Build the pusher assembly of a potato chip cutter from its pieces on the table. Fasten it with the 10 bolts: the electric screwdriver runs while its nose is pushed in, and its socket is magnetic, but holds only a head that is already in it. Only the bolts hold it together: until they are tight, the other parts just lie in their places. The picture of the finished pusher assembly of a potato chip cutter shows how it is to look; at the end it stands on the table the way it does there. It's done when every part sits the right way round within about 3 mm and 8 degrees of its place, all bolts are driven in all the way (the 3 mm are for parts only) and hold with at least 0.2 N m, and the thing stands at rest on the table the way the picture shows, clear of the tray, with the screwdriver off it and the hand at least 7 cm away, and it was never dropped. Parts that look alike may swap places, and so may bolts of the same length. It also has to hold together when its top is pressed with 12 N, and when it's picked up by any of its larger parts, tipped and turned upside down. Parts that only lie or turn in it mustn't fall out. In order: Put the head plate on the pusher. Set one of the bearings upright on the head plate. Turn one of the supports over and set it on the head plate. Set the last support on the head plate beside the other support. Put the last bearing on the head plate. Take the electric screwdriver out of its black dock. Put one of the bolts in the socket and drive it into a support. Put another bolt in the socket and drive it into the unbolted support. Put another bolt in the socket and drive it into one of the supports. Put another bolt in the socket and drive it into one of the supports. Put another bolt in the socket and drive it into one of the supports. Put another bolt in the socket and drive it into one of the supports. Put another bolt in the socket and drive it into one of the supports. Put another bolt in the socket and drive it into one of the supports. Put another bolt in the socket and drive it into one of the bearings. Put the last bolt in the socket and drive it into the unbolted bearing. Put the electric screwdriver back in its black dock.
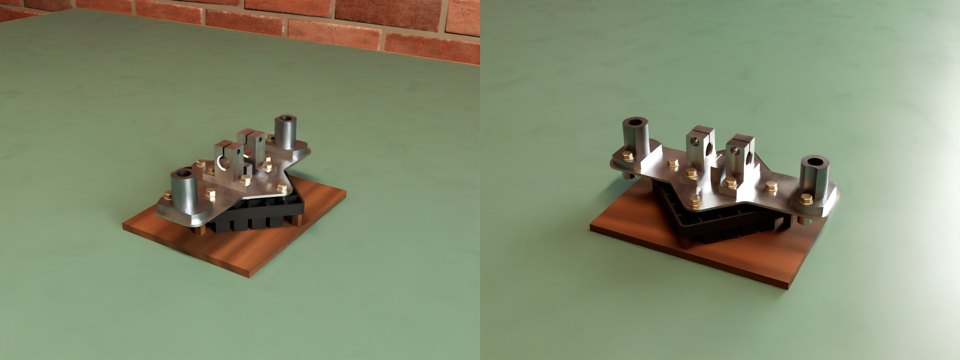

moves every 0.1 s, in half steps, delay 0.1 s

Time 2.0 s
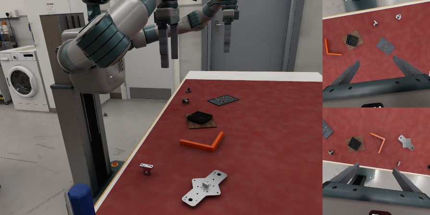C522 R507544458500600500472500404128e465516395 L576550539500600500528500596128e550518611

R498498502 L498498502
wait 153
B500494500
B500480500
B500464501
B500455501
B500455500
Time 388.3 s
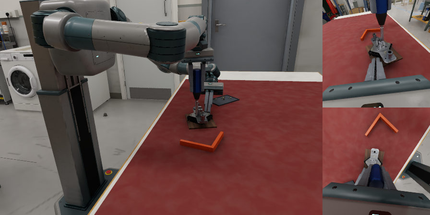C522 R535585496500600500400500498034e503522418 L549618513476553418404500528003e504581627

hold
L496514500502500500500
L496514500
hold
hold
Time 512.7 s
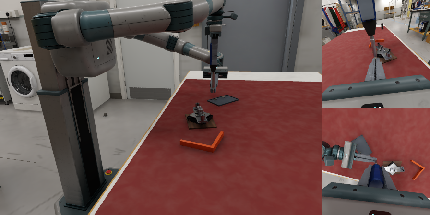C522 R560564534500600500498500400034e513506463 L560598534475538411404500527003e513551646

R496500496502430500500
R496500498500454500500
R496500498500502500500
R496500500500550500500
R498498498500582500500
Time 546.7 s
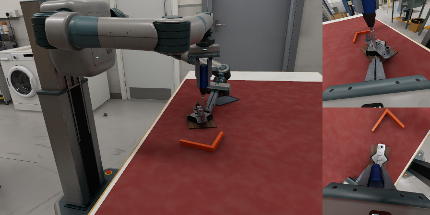C522 R543582504500600500400500498034e507518427 L550618515456552427414500552003e523560623

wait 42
R500496498
R500492500 L498508500
R500484500 L498502500
R500472500 L500492500
R502458498 L500478502
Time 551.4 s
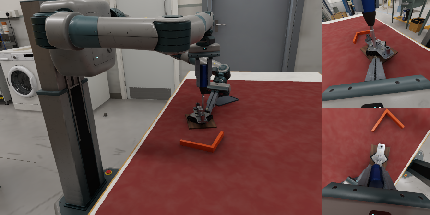C522 R543581504500600500400500498034e507517427 L550618515456552427414500551003e523560624

R502446498 L502462506
R502442500500498500500 L504452512
R502444504500494500500 L508448518498498500500e504472516
R508454512500484500500 L515448528496492502500
R515462524500470500500 L519448537492486502500
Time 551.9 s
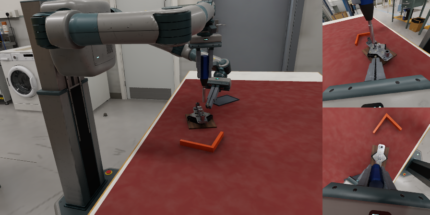C522 R544570504500600500400500496034e508510429 L552610517457553426414500550003e523554628

R519474533500458500500 L523452549488480504500
R525482539500448498500 L526458559484474506500
R527486543500442498500 L528464559482472508500
R529488543500440498500 L523470553484476508500
R529488543500440500500 L517476538486482506500
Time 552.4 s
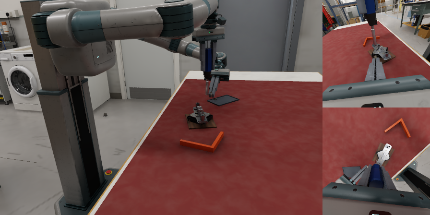C522 R550566513500600500408500460034e510507439 L558601529469543415406501534003e515552642

R529490543502440500500 L511484522492488502500
R529488543502440500500 L504492510496494502500
R529488543502440498500
R527488543500440498500
R527488545500442498500
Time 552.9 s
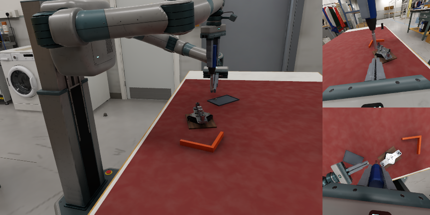C522 R557564523499600500437500423034e512506452 L560598534474538411404500528003e512552645

R525488541500446498500
R523488535500452498500
R515490526500464498500
R508492516500476498500
hold
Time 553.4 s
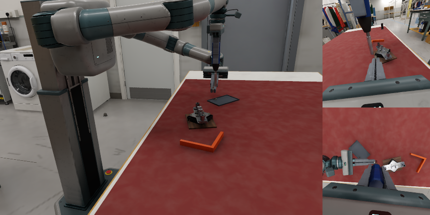C522 R563562531500600500469500405034e513504463 L560598534474538411404500528003e512552645

hold
R498496498
hold
hold
hold
hold
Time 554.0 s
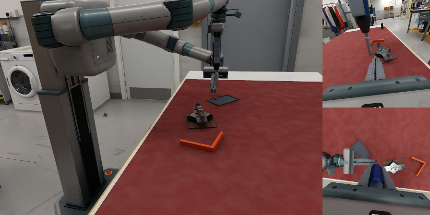C522 R564562532500600500472500404034e513504463 L560598534474538411404500528003e512552645

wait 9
R494496500
R490498500
R486498502
R484498502
R484498502
R484498502
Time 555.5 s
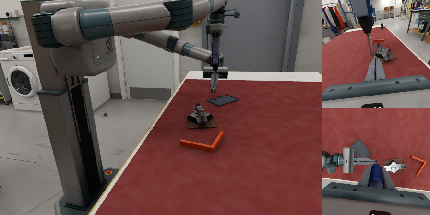C522 R562563533500600500472500404034e513504463 L560598534474538411404500528003e512552645

R488498500
R492498500 L498496500
hold
R496498500
R496498500
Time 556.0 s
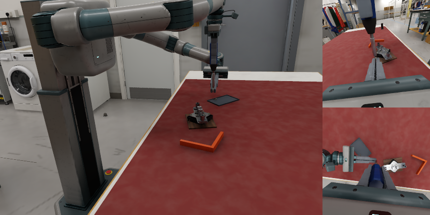C522 R560564533500600500472500404034e513505462 L560598534474538411404500528003e512552645

R496500498
hold
R496498498
R496498498 L496496498
R496500500
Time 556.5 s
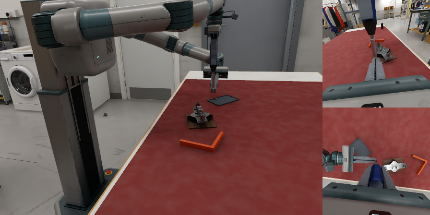C522 R560564533500600500472500404034e513505462 L560598534474538411404500528003e512552645

R496496498 L498496500
R498494498
R498494498
hold
hold
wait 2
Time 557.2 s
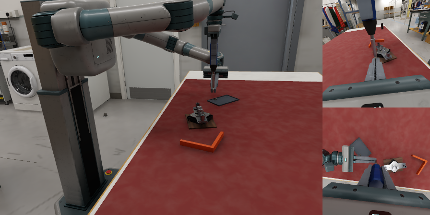C522 R560564533500600500472500404034e513505462 L560598534474538411404500528003e512552645

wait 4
R496496498
R496496496
R496498494
R496498494
R496496496
R498496502500500500500
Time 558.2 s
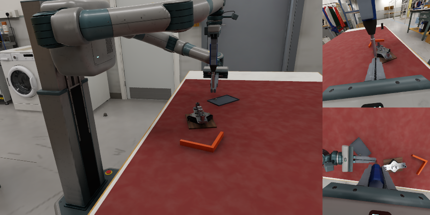C522 R560564532500600500472500404034e513505461 L560598534474538411404500528003e512552645

R498496506
R500496508
hold
hold
R498496494
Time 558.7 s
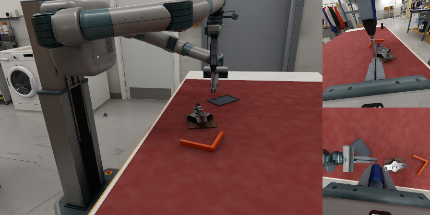C522 R560564534500600500472500404034e513505463 L560598534474538411404500528003e512552645

R496496490
hold
hold
R496496498498490500500
R496498500498470500500
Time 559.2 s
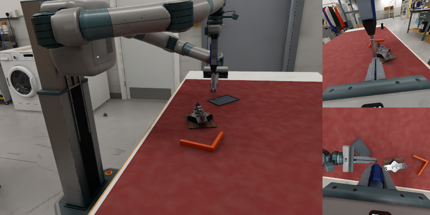C522 R560564533500600501474501404034e513505462 L560598534474538411404500528003e512552645

R496498500498448500500
R496500500498434500500
R496500498498428500500
R496500498500432500500
hold
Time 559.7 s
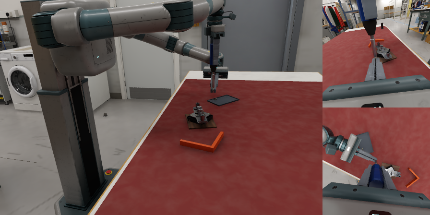C522 R560565533500600501521501402034e513505462 L560599534474539411404500528003e512552645

R496498498500508500500
R496498498498554500500
R496498498498582500500
R496498496500596500500
R496498496500604500500
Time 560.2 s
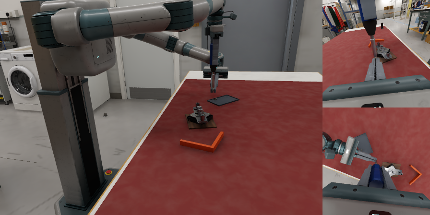C522 R560565533500600500485500401034e513505462 L560598534474539411404500528003e512552645

R496498496500608500500
R496498496500608500500
R496498498500580500500
R496496498500518502500
R496496498500460502500
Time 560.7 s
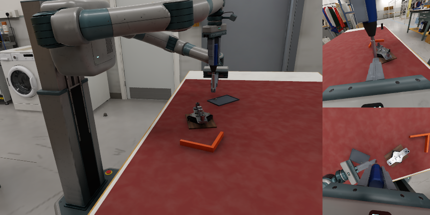C522 R560565533500600500428500430034e513505462 L560598534474538411404500528001e512552645

R496494498500428500500
R496494498500434500500
R496492498500460500500
R496494498500484502500
hold
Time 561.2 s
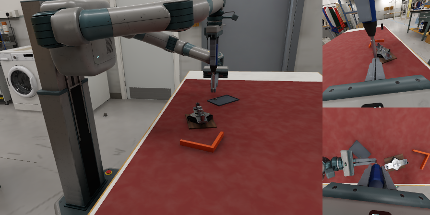C522 R560565533500600501460501408034e513505461 L560598534474538411404500528002e512552645

hold
hold
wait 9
L498500498502500500514
L498500498502500500510
hold
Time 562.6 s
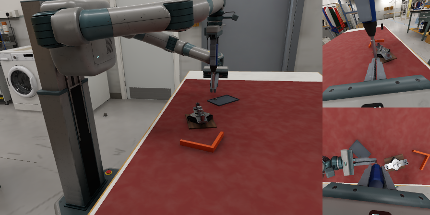C522 R560565533500600501461500408034e513505462 L560598534474538411404499528016e512552645

R496492500 L496496500
R496490498 L498498504
R496486492500504498500 L502500514
R494484484500510498500 L505504526504498504500
R487486468500522500500 L507506534512494514500
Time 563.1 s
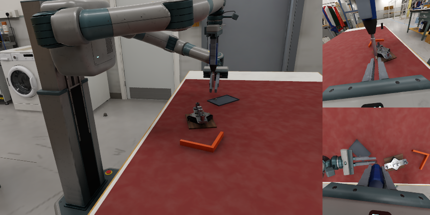C522 R560564532500600500459500409034e513504461 L561599536474539411404499528013e512552646

R481492451500534500500 L507510536523490523540
R476502433500546500500e496516434 L507512532533486531540
R472508423500552500500 L505512526541482539530
R472512419500556502500 L503514522547478543500
R470512419500556502500 L503514522549474543500
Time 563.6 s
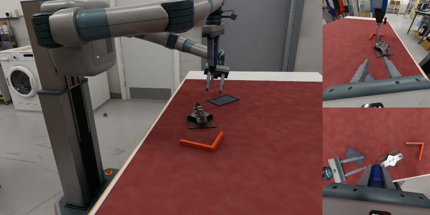C522 R555564518501600500430501429034e511506445 L562602543472553420406469512056e515545646

R470514421500558502500 L503514522549472541500
R470514421500558500500 L503512522549470539500
R472514421500558500500 L503510522551468539500
R472512419500556500500 L503508524551466537500
R472510419500552502500 L503506524551464533500
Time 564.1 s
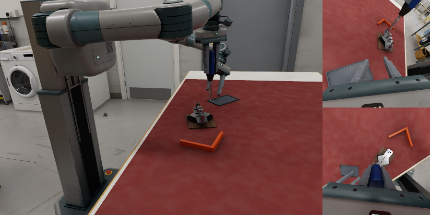C522 R550568502501600500407501463034e507509426 L563605548469570436420445478056e520536643

R470508421500548502500 L503504526551462531500e531460473
R472510429500540502500 L503504524553460529500
R476514437500530500500 L505504524553460527500
R483522450500520500500 L503508524553458525500
R489530466500512500500 L503510526553456521500
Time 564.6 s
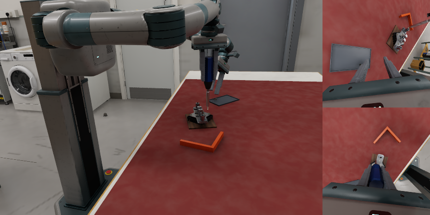C522 R545572485500600500400500494034e500512412 L565607553467584457447446435056e526528638

R492534484 L503512526553456519500
R496534494 L503514528552454517500
R496524498 L505516526550454513500
R496512498 L503518524550454509500
R496502498 L503514520546458507500
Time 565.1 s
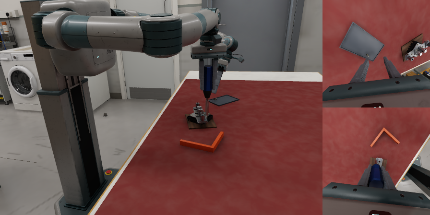C522 R544580482500600500400500498034e499516410 L566611560466592481483474405056e532523630

R496498498500502500500 L501512520542464505500
L502508514530474503500
R498496500 L500504508520484501500
hold
hold
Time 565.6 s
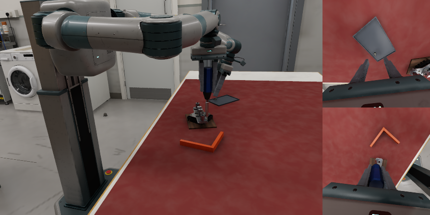C522 R544580482500600500400500499034e499517410 L567614563465594497505499400056e535522624

hold
hold
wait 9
R494496498
R492498498
R492500498
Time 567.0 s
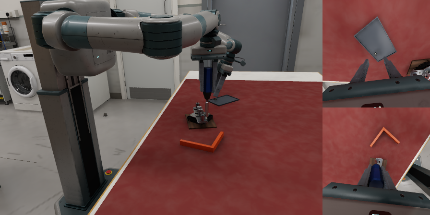C522 R543580482500600500400500499034e499517410 L567613563465594498506499400056e535522624

R492500498
R494502498
R494500498
hold
R498500498
hold
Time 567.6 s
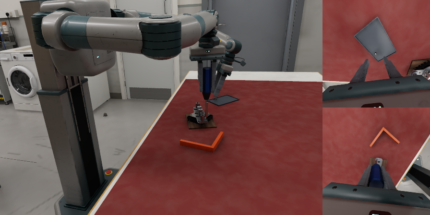C522 R543580482500600500400500499034e499517409 L567613563465594498506499400056e535522624

R500498500
R498498502
R496498504
R492498502
R490498500
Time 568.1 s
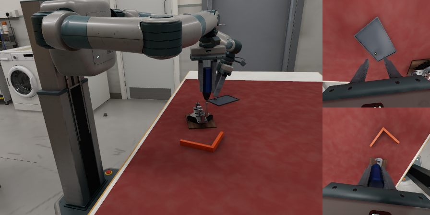C522 R543580483500600499400500499034e499517410 L567614563465594498506499400056e535522624

R492498496
R494496494
R498496492
R500496494500500500500
R502498496
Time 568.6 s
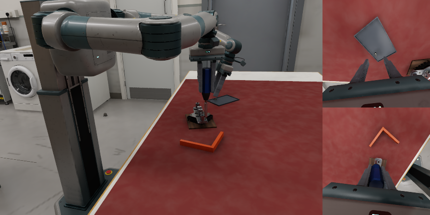C522 R542581482500600500400500499034e498517409 L567613563465594498506499400056e535522624

R504500500
R502500502
R498500504
R496498502
R494500500
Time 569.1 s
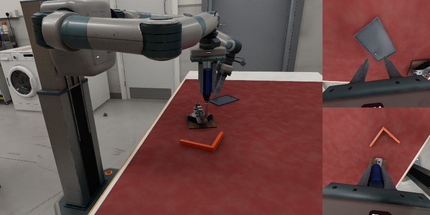C522 R543582482500600500400500499034e499518410 L567613563465594498506499400056e535522624

hold
R496498498
hold
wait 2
Re500520504
hold
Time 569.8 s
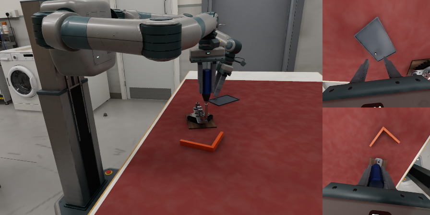C522 R543582482500600500400500499034e499519410 L567613563465594498506499400056e535522624

hold
hold
hold
hold
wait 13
L498498500500500498460
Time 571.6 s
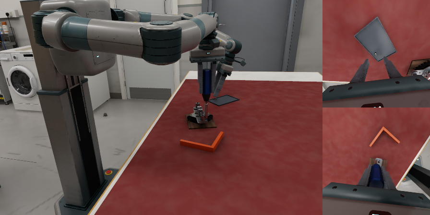C522 R543582482500600500400500499034e499520410 L567613563465594498506499400056e535522624

R498498498 L498498500500500496460
R496502498 L502498500502500492461
R496504498 L510500500501498480500
R496504498 L518504500503498466500
R498506498 L522506501503498458500
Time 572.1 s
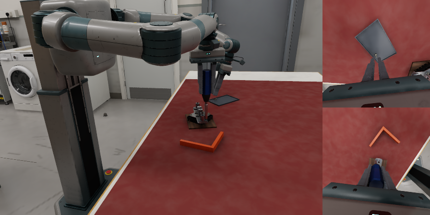C522 R543583482500600500400500499034e498521410 L569614563476597498506500400013e534520627

R498508498 L522510499503498456500
R498510498 L518516500501498466500
R498512498 L510520498499498478500
R498512498 L504520498500498488500
L502518498
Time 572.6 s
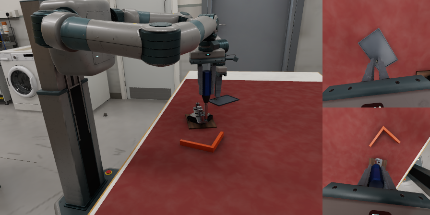C522 R543584482500600500400500499034e498521410 L572619563500600499508499400013e531520632

R498512498 L500512500e506502490
L498508498
R496512498 L498502498
R496514498
L498500500
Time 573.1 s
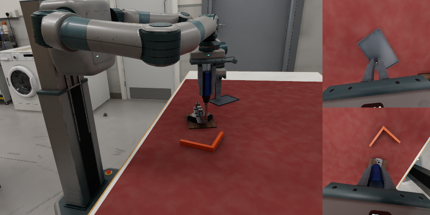C522 R543584482500600500400500499034e498521410 L572620563500600499508499400013e531520631

hold
hold
hold
hold
hold
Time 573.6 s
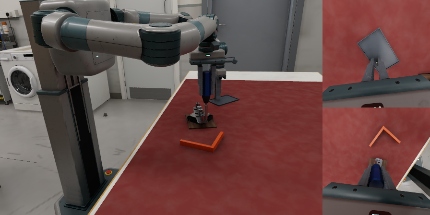C522 R543584482500600500400500499034e498522410 L572621563500600499508499400013e531521631

hold
hold
L498496498500500500493
hold
hold
